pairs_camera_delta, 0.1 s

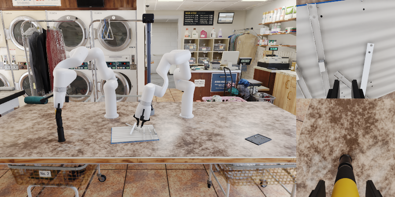R -572 97 1279, -14 97 20, -36 -24 90, 60. L -56 177 1417, -24 92 30, -97 -24 -3, 18. Camera 627, 0 -96 -27

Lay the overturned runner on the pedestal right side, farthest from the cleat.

R: position x=+0 y=+0 z=+0 | L: position x=-24 y=+3 z=+12 rotation rx=-0.2 ry=+0.5 rz=+11.3
